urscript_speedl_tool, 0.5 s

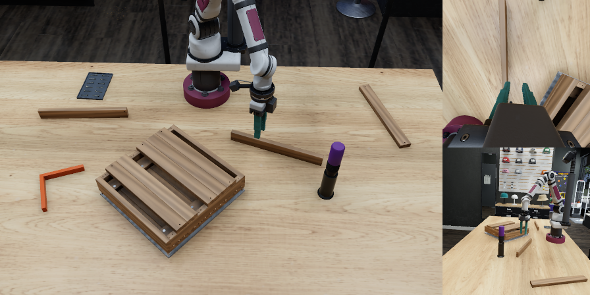R 106 966 941, 2 100 0, -45 0 -89, 26. Camera 1080, -1 74 67, 100 1 0

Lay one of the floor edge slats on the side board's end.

speedl(in_tool([0.078, -0.069, 0.087, -0.02, -0.03, -0.14]), a=5)
rq_move(171)
